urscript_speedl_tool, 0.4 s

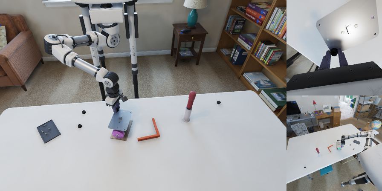R -169 743 673, 1 100 1, -41 2 -91, 23. Base. Camera 851, -1 69 73, 100 1 0

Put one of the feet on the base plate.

speedl(in_tool([0.000, 0.000, 0.003, 0.00, 0.00, 0.00]), a=5)
rq_move(177)
set_base([0.000, 0.000, 0.000])
